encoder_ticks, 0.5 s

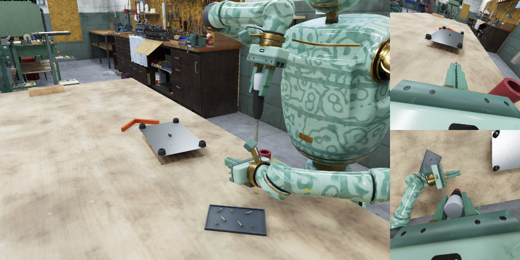R joints 125 8 -87 106 135 -112 135, 422 34 1046, 26 0 -97, 0 -100 0, 31. L joints 48 33 -54 89 138 -56 113, 498 14 830, 0 -98 -20, -100 -1 0, 2. Torso joints 239. Base. Camera 958 655 1251, -44 -82 -37, -88 48 -2
3471,2135,1057,3254,3582,772,3583,31,2591,2427,1433,3061,3620,1405,3334,2,239,0,0,2048

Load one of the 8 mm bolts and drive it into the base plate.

3396,2184,1065,3150,3522,737,3446,0,2588,2423,1436,3055,3622,1400,3332,3,240,0,0,2048
